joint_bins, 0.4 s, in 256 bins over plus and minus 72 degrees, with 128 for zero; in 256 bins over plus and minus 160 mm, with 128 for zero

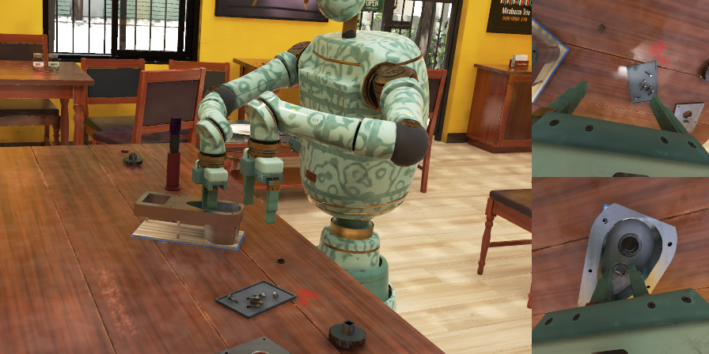R joints 77 -4 -84 70 101 -108 107, 479 73 831, 1 0 -100, 0 100 0, 29. L joints 76 64 -66 108 121 -118 81, 464 338 932, 0 0 -100, 1 100 0, 110. Torso joints 291. Base. Camera 1060 1613 1423, -41 -87 -29, -91 41 8

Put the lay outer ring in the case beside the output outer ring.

128 128 128 128 129 128 128 83 128 128 128 128 128 128 128 255 128 128 128 128
